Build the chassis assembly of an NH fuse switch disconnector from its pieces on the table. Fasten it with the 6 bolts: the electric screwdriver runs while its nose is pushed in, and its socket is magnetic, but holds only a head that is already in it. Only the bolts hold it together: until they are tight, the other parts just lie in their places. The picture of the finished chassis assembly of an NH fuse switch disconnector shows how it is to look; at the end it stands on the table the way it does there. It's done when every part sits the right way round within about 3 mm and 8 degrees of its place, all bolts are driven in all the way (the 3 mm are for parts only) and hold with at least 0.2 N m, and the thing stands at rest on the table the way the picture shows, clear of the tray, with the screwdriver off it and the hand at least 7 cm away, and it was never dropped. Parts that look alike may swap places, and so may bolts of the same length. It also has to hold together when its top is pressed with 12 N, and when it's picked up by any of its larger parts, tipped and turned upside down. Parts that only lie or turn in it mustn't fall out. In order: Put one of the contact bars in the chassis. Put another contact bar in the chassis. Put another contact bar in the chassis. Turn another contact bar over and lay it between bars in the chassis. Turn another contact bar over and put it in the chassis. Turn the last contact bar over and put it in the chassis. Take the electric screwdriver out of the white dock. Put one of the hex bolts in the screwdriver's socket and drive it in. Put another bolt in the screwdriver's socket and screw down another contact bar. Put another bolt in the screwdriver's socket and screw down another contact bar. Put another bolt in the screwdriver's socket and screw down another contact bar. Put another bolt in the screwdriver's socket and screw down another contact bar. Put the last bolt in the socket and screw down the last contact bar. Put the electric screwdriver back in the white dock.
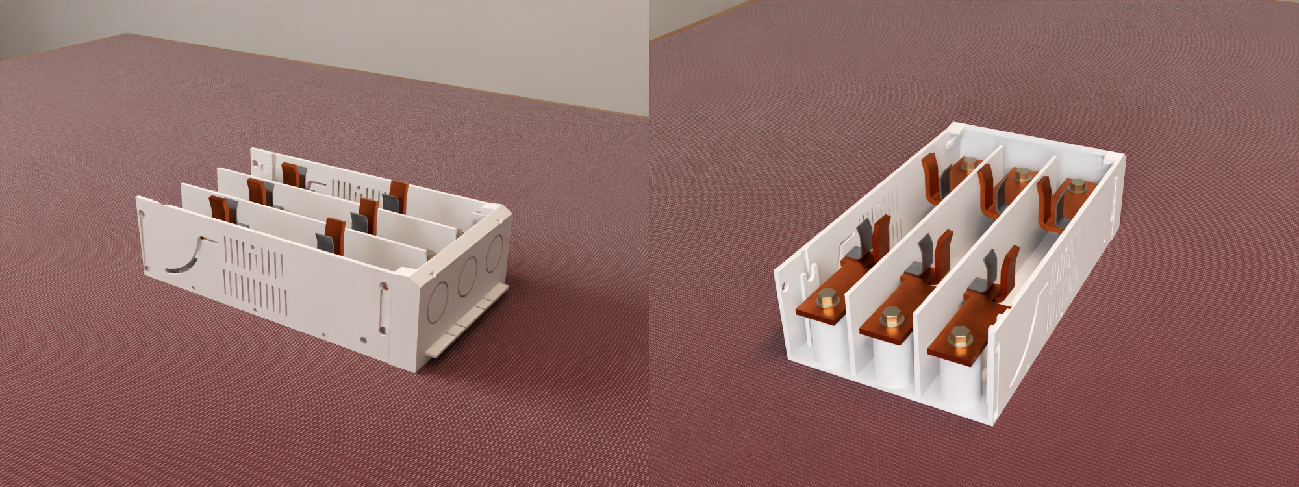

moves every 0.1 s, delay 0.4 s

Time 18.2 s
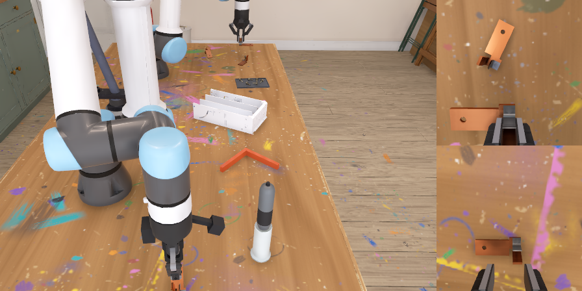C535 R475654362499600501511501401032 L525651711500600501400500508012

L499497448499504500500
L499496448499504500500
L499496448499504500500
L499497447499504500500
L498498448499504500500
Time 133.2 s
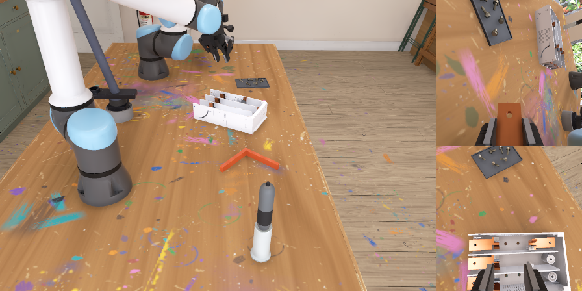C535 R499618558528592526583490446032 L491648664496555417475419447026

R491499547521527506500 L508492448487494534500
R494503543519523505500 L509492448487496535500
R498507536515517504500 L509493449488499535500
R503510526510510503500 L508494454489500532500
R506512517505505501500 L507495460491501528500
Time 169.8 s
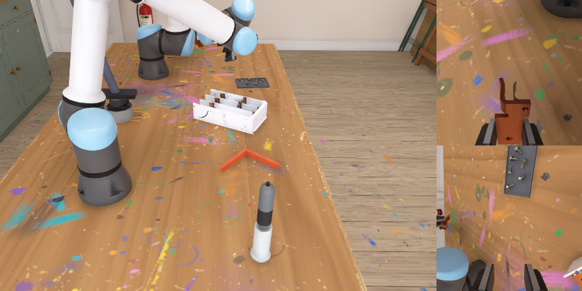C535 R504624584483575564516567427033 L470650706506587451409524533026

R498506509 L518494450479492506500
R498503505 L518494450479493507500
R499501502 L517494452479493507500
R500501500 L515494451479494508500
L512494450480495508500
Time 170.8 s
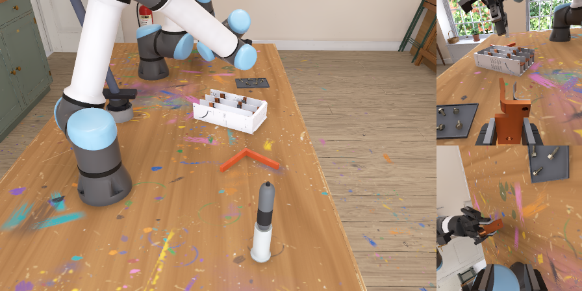C535 R498624601479558579488578439033 L490644652512534407401508491026

L502495459484499507500
L501497468487500506500
L500498480492500504500
L500499489496500503500
hold
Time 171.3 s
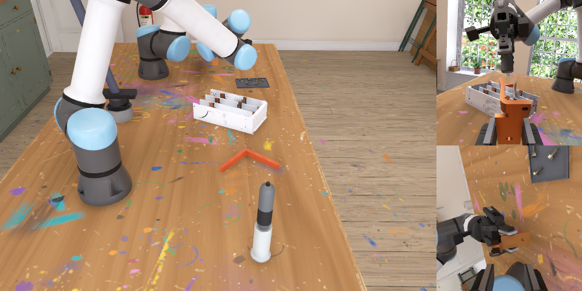C535 R499624601479558579488578439033 L492641624513501401401488487026

hold
L500500500
hold
hold
hold
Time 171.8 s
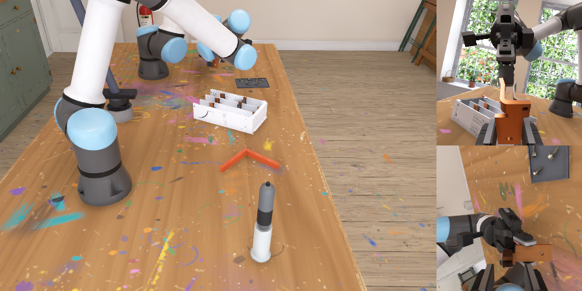C535 R499624601479558579488579439033 L493640611513486402403479490026

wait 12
R499501503
R497503506501500500500
R495507511
R495511515501500500500
R496511516
R496509513501500500500
R498505508
R500502503
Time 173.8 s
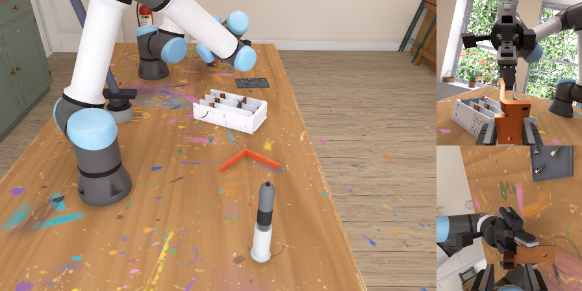C535 R497626604479557579488579440033 L493640611513486402403479490026

R500500501
R499500500500500500468
hold
hold
hold
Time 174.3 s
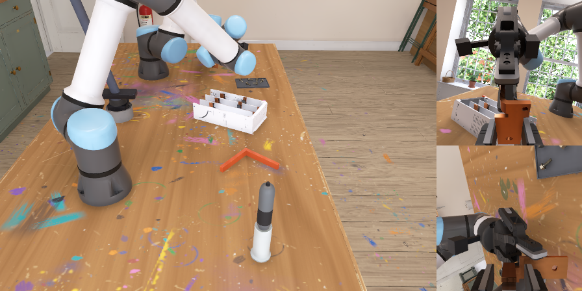C535 R496630610479557580488580440033 L493640611513486402403479490026

hold
hold
hold
hold
hold
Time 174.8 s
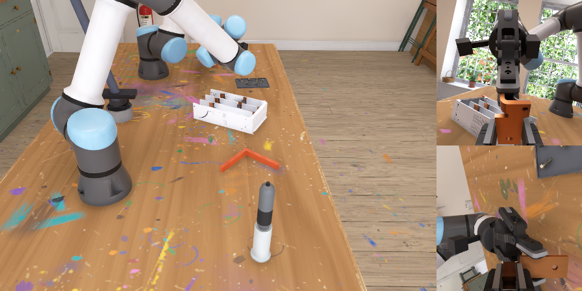C535 R496630610479557580488580441012 L493640611513486402403479490026

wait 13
L500500500499500500524
hold
hold
hold
hold
L500500503
L499501508
L498503516501500499500
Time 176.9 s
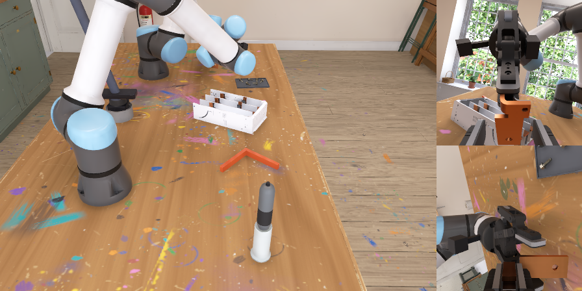C535 R496630610479557580488579440012 L493640611513485402403479491050

R501500499 L499503521502500498500
R501500495499499498500 L502503523505499496500
R502501488497497495500 L506503521509499493536
R505504477493494490500 L511502514515500488500
R507506466490491486500 L516500507520501483500
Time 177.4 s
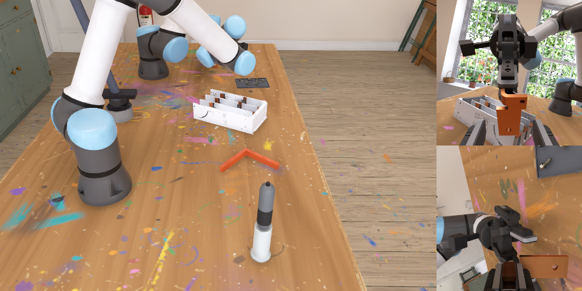C535 R496630610479557580488580440012 L492641617513486402403479490050

R508506457487488483500 L519498502523502480500
R510507450484485482500 L521498500525503479500
R511508447483484482500 L521498500525505480500
R510508446483482482500 L521497500525507480500
R509508446482481484500 L522497500525509480500
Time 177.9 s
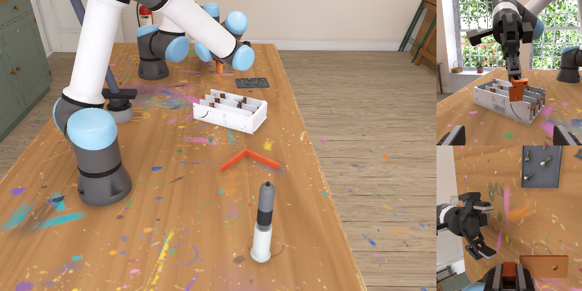C535 R498632598482568571509573433012 L498642625512509401401504488085

R509508447481481485500 L522498500526510481500
R510507447481480486500 L521498500526512482500
R511507447481479488500 L521498500525514483500
R511508447481479490500 L521498500525516484500
R510509451482480492500 L521498500525517486500
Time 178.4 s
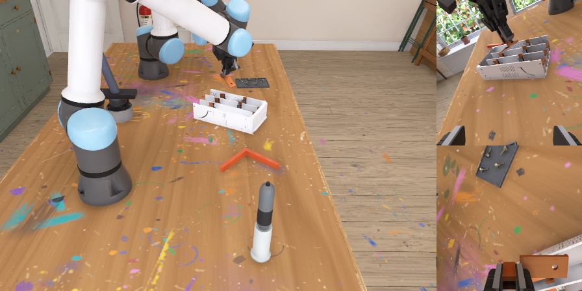C535 R503636571488588547549546426012 L509641625510545411408539509085

R509511458484483493500 L521497501525518487500
R507514468487487495500 L520497501524520489500
R505516480492492497500 L521497501524521491500
R502516489496496499500 L521497501524522493500
R500512496 L521498501524523495500
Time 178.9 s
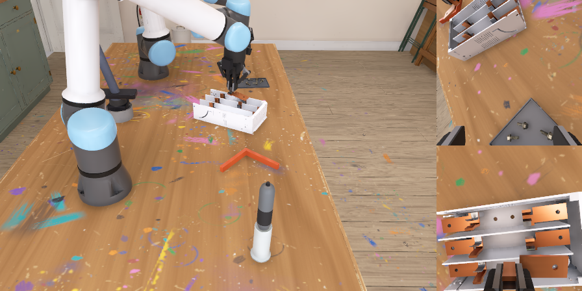C535 R509640541497599511583509445012 L521639625507581442435548559085

R500506500499500499500 L520500501522522497500
L517505501519519499500
L513510501515515500500
L508515500510510500500
L504517499506505500500
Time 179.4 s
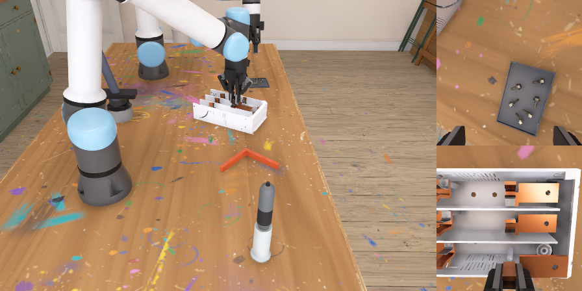C535 R511648533499600500589501454012 L533638626502598480473520594085

L501514500
L500509500
hold
hold
hold
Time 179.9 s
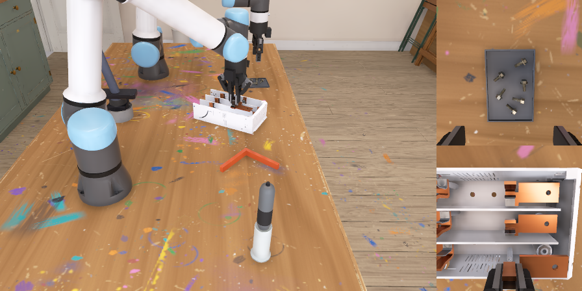C535 R511648533500600500589500454012 L538643626500600500493500600085

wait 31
R500501500
R500503500
R501506500501500501500
R501511500
R500514499
